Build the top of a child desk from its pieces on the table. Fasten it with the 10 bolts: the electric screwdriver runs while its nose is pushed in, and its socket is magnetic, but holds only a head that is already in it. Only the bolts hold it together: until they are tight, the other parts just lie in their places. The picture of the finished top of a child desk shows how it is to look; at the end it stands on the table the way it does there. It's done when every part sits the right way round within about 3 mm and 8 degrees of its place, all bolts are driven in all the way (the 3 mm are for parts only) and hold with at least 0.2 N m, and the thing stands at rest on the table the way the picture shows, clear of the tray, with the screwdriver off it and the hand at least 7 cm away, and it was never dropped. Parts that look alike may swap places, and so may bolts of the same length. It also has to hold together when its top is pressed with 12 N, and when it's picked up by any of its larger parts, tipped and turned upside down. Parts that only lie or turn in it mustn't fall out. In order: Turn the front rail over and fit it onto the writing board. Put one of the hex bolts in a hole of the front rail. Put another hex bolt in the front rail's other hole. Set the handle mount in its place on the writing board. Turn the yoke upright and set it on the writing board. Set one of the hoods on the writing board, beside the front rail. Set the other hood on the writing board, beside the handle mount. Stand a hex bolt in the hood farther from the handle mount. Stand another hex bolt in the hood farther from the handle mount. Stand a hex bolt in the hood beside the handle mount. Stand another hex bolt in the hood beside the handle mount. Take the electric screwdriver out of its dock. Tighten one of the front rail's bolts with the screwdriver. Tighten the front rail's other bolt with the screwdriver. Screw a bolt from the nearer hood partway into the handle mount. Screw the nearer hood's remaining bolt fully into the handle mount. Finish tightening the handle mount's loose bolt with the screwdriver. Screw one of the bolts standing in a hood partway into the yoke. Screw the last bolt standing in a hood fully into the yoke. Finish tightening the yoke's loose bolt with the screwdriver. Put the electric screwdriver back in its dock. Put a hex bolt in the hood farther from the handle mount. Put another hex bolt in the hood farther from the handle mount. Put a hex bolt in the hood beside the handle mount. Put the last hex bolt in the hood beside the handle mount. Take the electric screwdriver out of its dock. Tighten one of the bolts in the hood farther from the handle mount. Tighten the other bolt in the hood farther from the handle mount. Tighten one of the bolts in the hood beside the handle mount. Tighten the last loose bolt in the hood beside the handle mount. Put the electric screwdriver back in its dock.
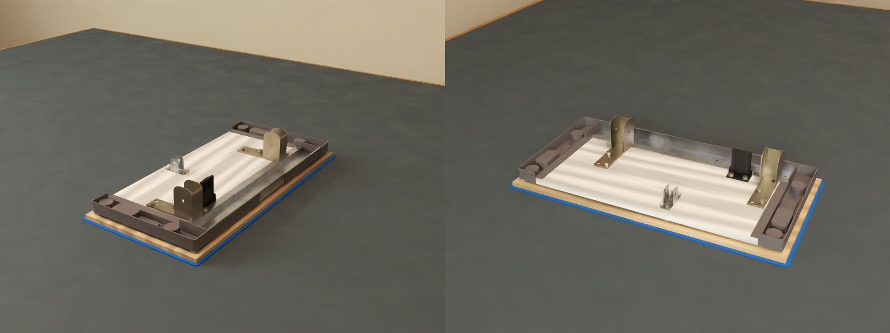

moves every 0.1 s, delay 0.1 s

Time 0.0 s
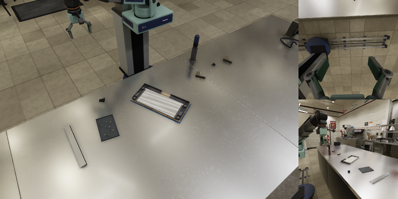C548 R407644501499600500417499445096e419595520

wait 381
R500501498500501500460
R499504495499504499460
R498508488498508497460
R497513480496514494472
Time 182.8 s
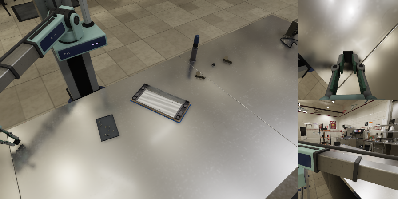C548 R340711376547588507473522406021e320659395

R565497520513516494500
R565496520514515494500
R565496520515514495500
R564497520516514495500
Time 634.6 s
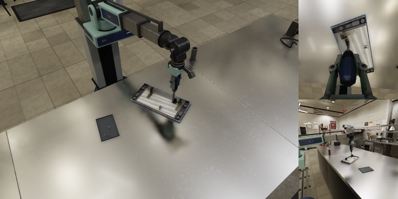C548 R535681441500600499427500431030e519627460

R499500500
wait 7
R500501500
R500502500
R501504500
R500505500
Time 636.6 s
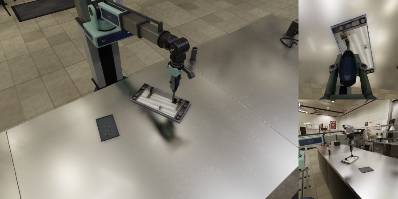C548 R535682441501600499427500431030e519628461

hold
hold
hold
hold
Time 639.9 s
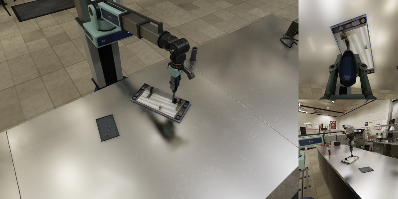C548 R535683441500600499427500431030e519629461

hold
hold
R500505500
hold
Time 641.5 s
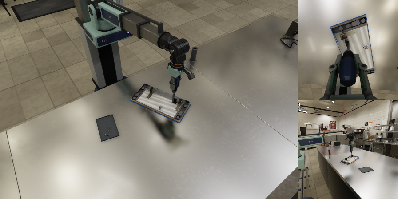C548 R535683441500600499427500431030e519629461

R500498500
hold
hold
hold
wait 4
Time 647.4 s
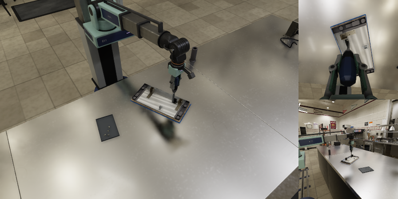C548 R535682441500600499427500431030e519628461

R503483497
R506482495
R507483495
R507486495
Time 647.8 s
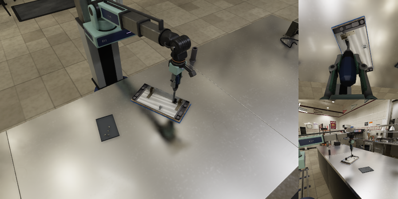C548 R536677440500600499427500431030e521623459

R506490495
R504494496
hold
R501498499
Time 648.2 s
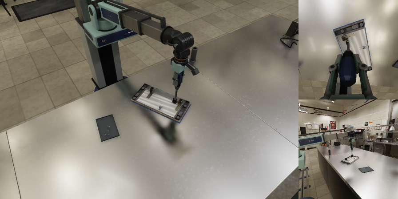C548 R538674438500600499427500431030e522621458

hold
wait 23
R500500500
R500503500
R500507501
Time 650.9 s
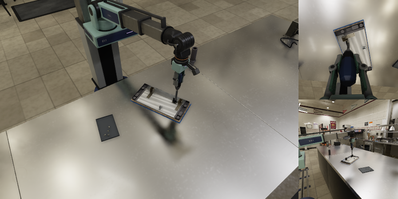C548 R538674438500600499427500431030e523621458

R499511501
R499513501
R500511500
R500508501
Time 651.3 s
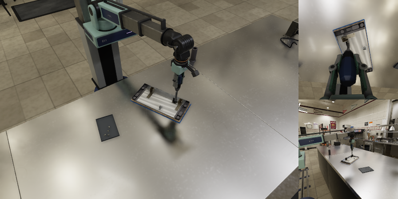C548 R538678438500600499427500431030e522625458

R500505501
R500504502
hold
hold
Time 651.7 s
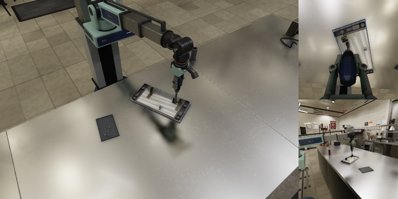C548 R538680438500600499427500431030e522626458

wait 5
R500500500
R500501500
R500503500
R500503500
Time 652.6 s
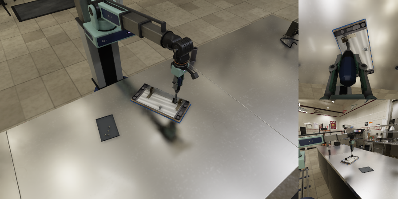C548 R538681438500600499427500431030e522627458

R500504500
R500504500
R500505500
R500506500
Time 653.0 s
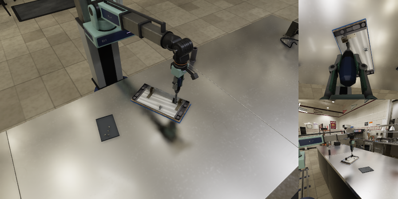C548 R538682439500600499427500431030e522627458

R500507500
R500508500
R500508500
hold
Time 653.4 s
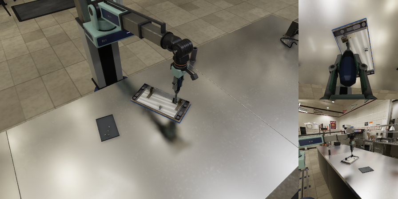C548 R538682439500600500427500431030e522628458

hold
R501508499
hold
hold
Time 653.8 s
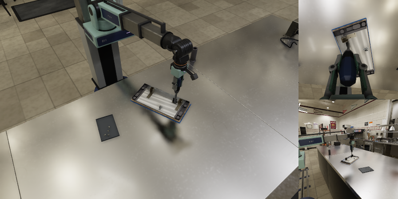C548 R538682439500600499427500431030e522628458

hold
R501508499500500499500
R501509499
hold
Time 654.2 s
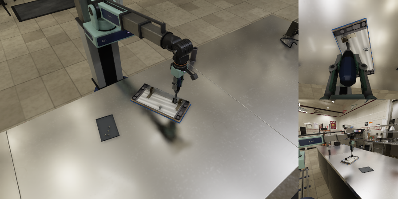C548 R538682439500600500427500431030e522628458

hold
hold
hold
hold
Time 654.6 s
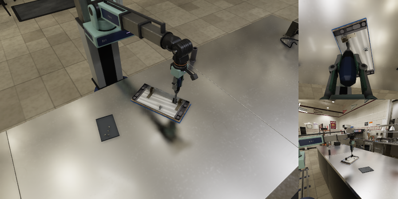C548 R538682439500600500428500431030e522628458

hold
hold
hold
hold
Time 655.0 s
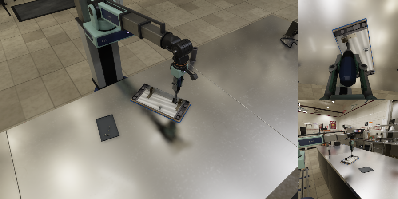C548 R538682439500600500428500431030e522628458

hold
hold
hold
hold
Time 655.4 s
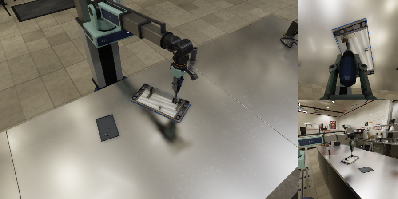C548 R538682439500600500428500431030e522628458

hold
hold
hold
hold
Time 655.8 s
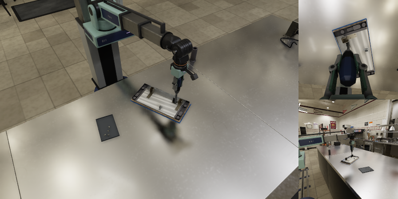C548 R538683439501600499428500431030e522629458

R500505500
R500503500
R500500500
R500499500
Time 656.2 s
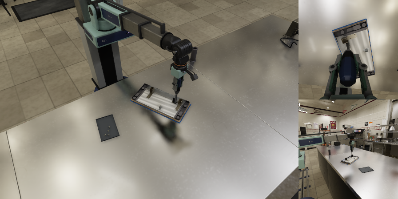C548 R538683439501600499428500431030e522628458

R499499500
hold
hold
hold
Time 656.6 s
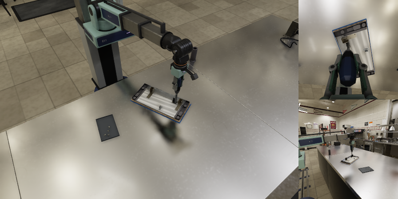C548 R538682439501600499428500431030e522628458

R500501500
hold
hold
hold
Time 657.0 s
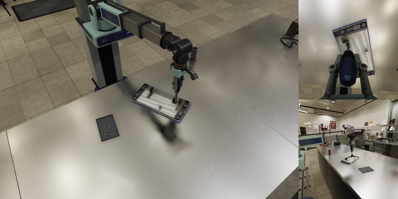C548 R538682439501600499428500431030e522628458

hold
hold
R500503500
R500505500
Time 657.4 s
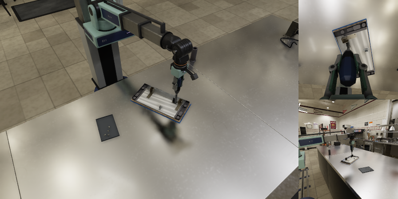C548 R538682439501600499428500431030e522628458

R500507500
R500507500
R500507500
hold
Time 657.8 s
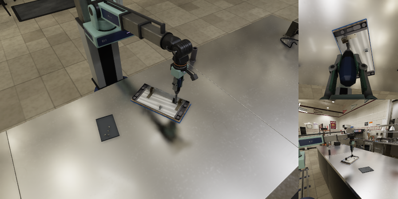C548 R538683439501600499428500431030e522629458

hold
hold
hold
hold
